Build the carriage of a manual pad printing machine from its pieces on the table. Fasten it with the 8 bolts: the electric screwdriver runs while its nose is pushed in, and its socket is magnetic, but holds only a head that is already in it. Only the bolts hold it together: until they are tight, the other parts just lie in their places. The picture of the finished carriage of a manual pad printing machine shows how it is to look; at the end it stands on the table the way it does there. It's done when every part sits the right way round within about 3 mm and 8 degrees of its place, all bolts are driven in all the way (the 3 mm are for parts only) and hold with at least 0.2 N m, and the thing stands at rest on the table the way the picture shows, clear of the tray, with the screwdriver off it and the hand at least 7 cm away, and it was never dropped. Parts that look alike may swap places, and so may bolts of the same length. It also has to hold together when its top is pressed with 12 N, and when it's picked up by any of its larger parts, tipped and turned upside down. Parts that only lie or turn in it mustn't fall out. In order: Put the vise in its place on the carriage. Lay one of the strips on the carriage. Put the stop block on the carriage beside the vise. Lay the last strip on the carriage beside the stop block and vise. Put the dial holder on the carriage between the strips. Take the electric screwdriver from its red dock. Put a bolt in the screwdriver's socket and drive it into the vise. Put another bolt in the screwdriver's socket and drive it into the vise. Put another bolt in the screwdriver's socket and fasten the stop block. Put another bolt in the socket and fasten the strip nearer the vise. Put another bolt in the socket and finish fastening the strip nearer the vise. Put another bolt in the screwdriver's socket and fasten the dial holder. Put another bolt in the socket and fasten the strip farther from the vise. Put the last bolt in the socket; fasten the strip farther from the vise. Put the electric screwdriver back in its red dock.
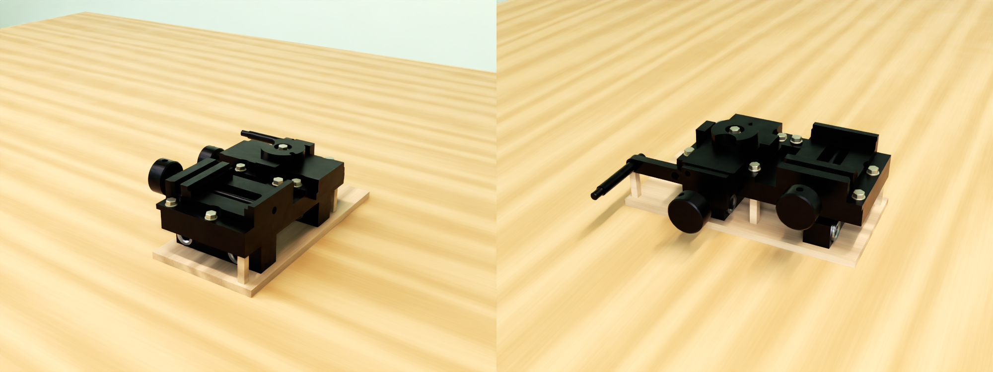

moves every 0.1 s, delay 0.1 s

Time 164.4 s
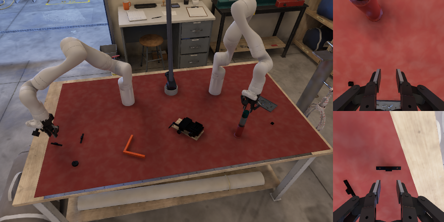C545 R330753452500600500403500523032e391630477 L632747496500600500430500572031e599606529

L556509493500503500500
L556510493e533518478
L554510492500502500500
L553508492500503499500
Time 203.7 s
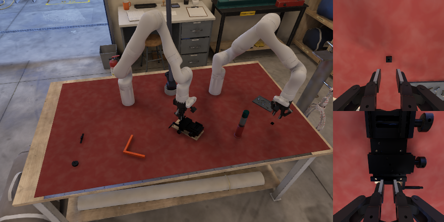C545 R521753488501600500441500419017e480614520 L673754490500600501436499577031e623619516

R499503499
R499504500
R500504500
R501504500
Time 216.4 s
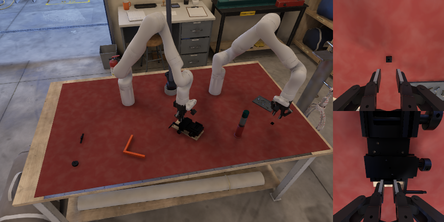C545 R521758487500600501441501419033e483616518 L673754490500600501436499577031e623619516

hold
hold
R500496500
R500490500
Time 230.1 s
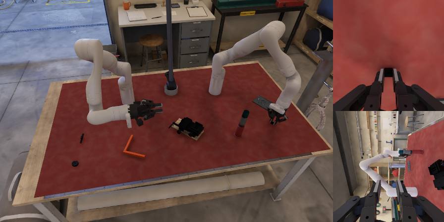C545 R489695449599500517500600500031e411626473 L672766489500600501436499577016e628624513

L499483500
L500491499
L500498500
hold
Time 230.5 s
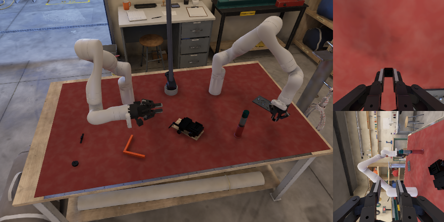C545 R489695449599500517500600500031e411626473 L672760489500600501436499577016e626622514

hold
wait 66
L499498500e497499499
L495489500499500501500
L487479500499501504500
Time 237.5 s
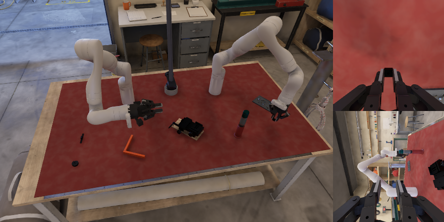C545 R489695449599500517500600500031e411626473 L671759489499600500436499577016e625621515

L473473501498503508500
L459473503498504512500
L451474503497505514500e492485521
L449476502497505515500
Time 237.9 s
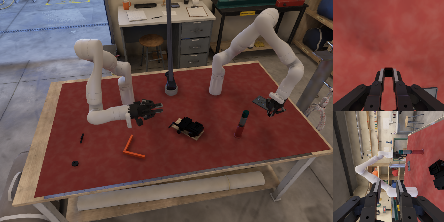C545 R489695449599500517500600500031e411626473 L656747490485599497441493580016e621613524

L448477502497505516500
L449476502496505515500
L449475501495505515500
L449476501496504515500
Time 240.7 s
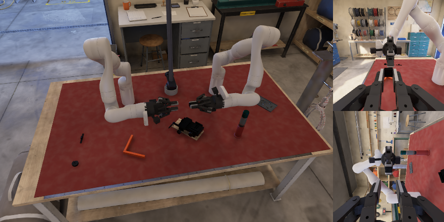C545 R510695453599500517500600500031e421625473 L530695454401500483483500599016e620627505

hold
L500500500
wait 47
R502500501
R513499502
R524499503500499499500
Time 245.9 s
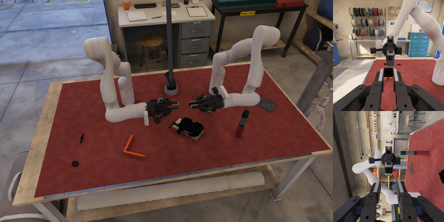C545 R511695453599500517500600500031e422625473 L530695454401500483483500599016e620627505

R528499504
R523501503
R516501503
R510502502
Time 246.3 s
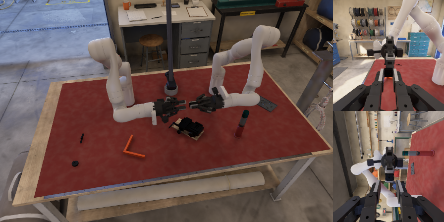C545 R521695454598499518501600499031e427626472 L530695454401500483483500599016e620627505

R506500502
R504499501
R502500500
hold
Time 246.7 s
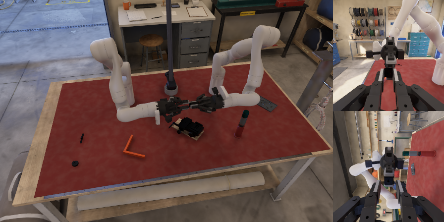C545 R524695455598499518501600500031e428626472 L530695454401500483483500599016e620627505

hold
hold
R500500500501500500469
hold
R500500500500500500500
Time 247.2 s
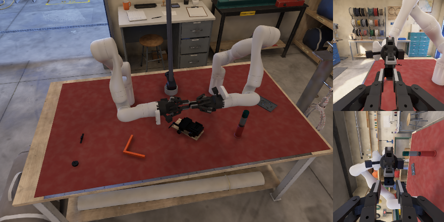C545 R524695455598499518501600500030e428626472 L530695454401500483483500599016e620627505

hold
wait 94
L500500500501500500514
L500500500501500500508
hold
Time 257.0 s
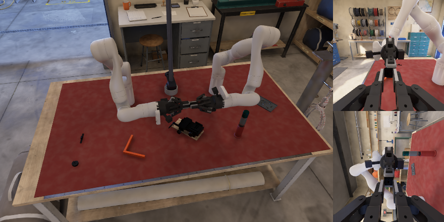C545 R524695455598499518501600500016e428626472 L530695454401500483483499599016e620627505

L500500500500500500500
hold
L503500501
L506500501
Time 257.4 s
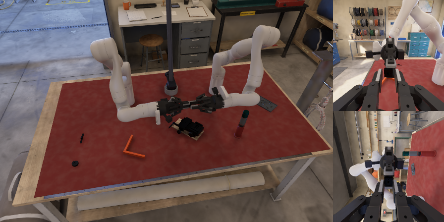C545 R524695455598499518501600500016e428626472 L530695454401500483483499599024e620627505

L513500502
L518499504
L531500506
R500501501 L542501509500500500534
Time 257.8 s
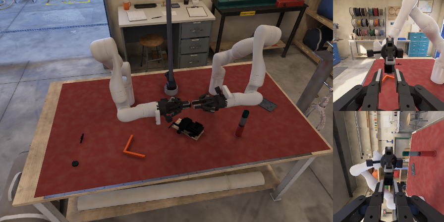C545 R524695455598499518501600500016e428626472 L536695456401500483483499599024e624626507

R502506504496500505500 L550502509e521502510
R505514508491500512500 L551502509500500500500
R509521513486498520500 L552502509500499500500
R511528516483497525500 L552502509500498500500
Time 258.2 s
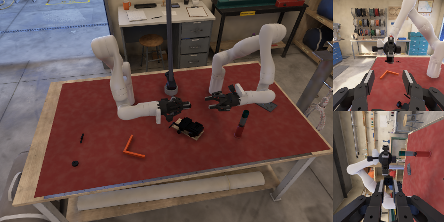C545 R525699457598511518490599492016e432620479 L557696459402500482482499598058e633627513

R510531517481496527500 L552503509500497500500
R508532517481495528500 L553504509500497500500
R507530515482494527500 L553505508500497500500
R507528515484493526500 L552504509500497500500e522508510
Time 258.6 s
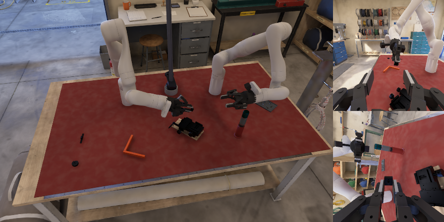C545 R530713464585551516457583465016e441609496 L580697463403501477477500597058e643629519

R507524514486493524500 L551505510500497500500
R506521512488493521500 L551506510500497501500e532513519
R506519510489493519500 L550509509500497501500e540518526
R505519510491493518500 L550512510500496501500e540521528
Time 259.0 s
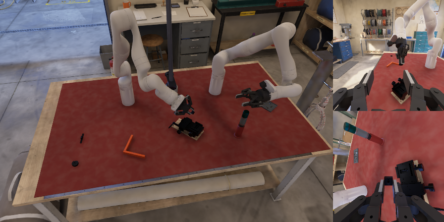C545 R532723470562578512438558446016e451606507 L601699467404501472472499596058e656634526

R506518511492493518500 L547518509500497500500e539526525
R504520511492492518500 L544527506500497500500
R504521512493491519500 L534536504
R504523513493491520500 L523543503500498501500
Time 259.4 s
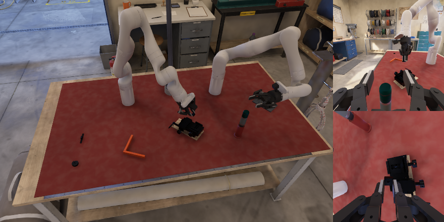C545 R534731474540592508434534433016e463608513 L620708470405501468468499595058e670646533

R504526515493490522500 L511548502
R504529514494489522500 L504551501
R503529511495491519500e549524514 L500546501
R502526508497494514500 L499538500
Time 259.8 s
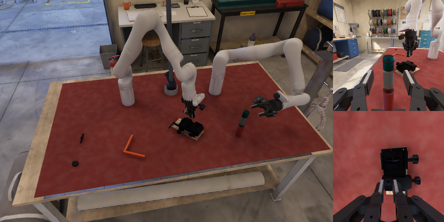C545 R537741479511599502438509422016e483616518 L625729471406499467467499594058e678663530

R501523506498496508500 L499523499500500499500
R500522502499499504500 L499511499
R500519502
R500515501
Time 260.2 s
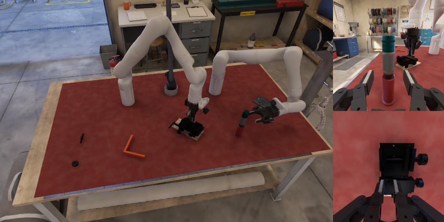C545 R537751481499600500441500419016e491622519 L625737471406500467467500594058e680668528

R500509501
hold
hold
hold
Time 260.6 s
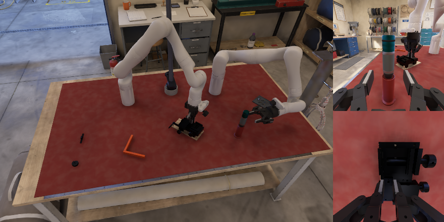C545 R537754481500600500441500420016e492622518 L625737471406500466466499594058e680668528

hold
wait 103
R502501499501499500500
R502503499
R501504499
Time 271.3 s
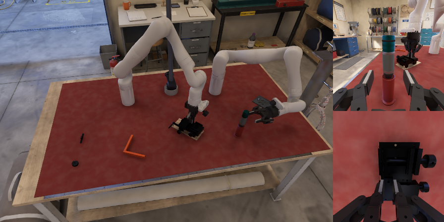C545 R538754481500600501441500419016e492623517 L625737471406500466466499594058e680668528

R501504500
R501504500
R500505500
R500504500
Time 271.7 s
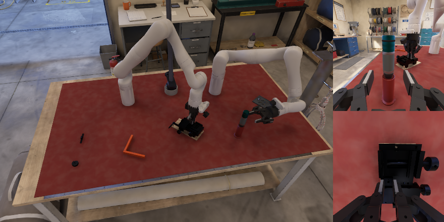C545 R538756481500600501441501419016e493624517 L625737471406500466466499594058e680668528

R500503499
R501502499
R501502500
R501503500
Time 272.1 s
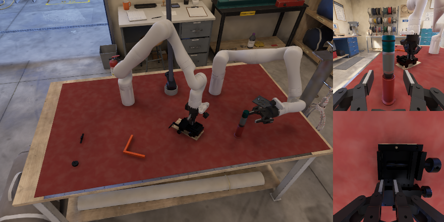C545 R538757480500600501441501419016e494625516 L625737471406500466466499594058e680668528

R500503500
R500503500
hold
R500500500
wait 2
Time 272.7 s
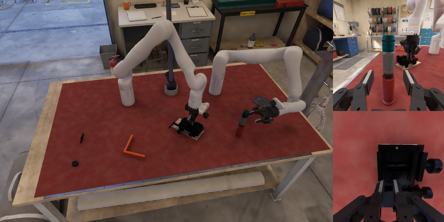C545 R538758480500600501441501419016e494625516 L625737471406500466466499594058e680668528

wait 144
R500500500500500500515
R500500500500500500507
hold
hold
hold
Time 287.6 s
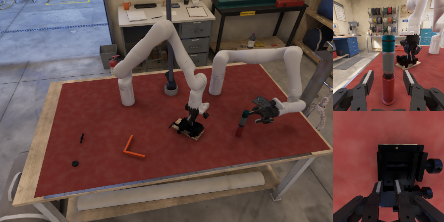C545 R538758480500600501441501419023e494625516 L625737471406500466466499594058e680668528

R500497500
R500491500
R499481500
R497473500500502500509
R482475498500508500500
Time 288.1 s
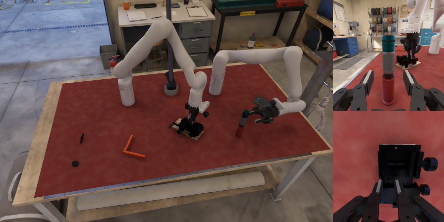C545 R538753481500600501441501419023e490621518 L625737471406500466466499594058e680668528

R462486494500515500500
R446497492500521501500
R444499492500523500500
R445500493500523500500
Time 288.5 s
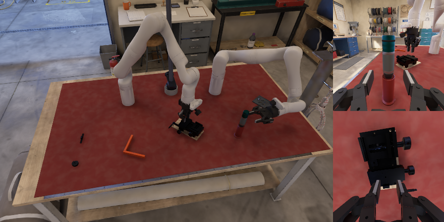C545 R521747478500600501424500435032e480614520 L625737471406500466466499594058e680668529

R444502494500522501500
R444503495500522501500e481489503
R445502493499523500500
R445502493499523500500
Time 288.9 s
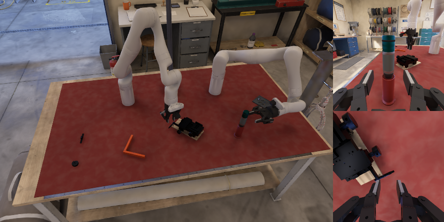C545 R498748476500600501407500464032e470609520 L625737471406500466466499594058e680668528

R444502493500522501500
R444501493500522501500
R445500492500523501500
R446501491500523500500
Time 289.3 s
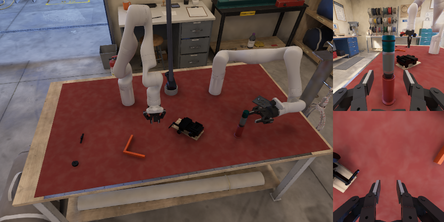C545 R474749473500600500400500497032e461606518 L625737471406500466466499594058e680668528

R445502492500522500500
R444502493500522501500
R445501493500523501500e488500490
R445500493500523501500
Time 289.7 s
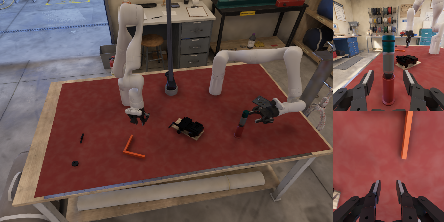C545 R451749470500600500405500530032e454605513 L625737471406500466466499594058e680668528

R444500494500523500500
R443501494500522500500
R444502495500522501500
R445503494500523501500
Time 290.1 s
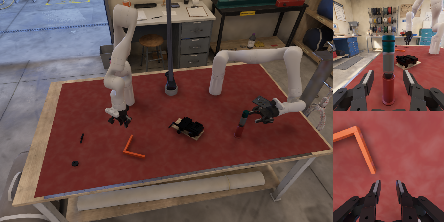C545 R427750467501600500420500559032e447606506 L625737471406500466466499594058e680668528

R446502492500523501500
R445502493500523500500
R444501494499522500500e481511473
R443502494499522501500
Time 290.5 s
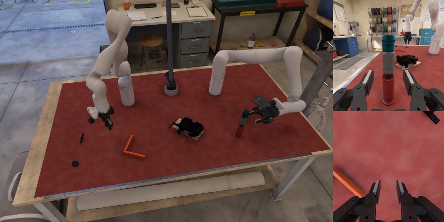C545 R404751465500600500444500583032e439609495 L625737471406500466466499594058e680668528

R444502493500523501500
R445502493500523500500
R444502492500522500500
R450502493500520500500
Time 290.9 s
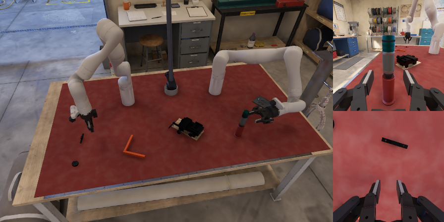C545 R380751462500600500474500597032e429616483 L625737471406500466466499594058e680668528

R460501495500516500500
R476501497499510500500
R489501499
hold
